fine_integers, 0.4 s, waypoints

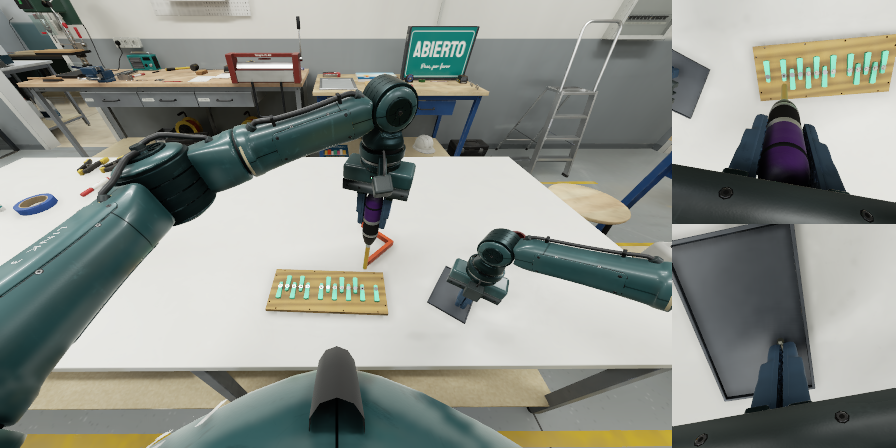R 423 -323 15, 0 0 -100, -56 -83 0, 2. L 459 -70 267, 2 0 -100, 34 94 1, 32. Base. Head 0 42. Camera 113 1 565, 74 0 -67, 0 -100 0
42346,-32276,1503,29977,-9251,-30,177,45919,-6958,26723,5374,30702,40,3239,0,0,0,26,7326

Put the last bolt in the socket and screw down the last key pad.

42248,-32286,2201,29960,-9247,-46,0,45916,-7066,26732,5374,30701,45,5,-2,-15,-2,33,7326
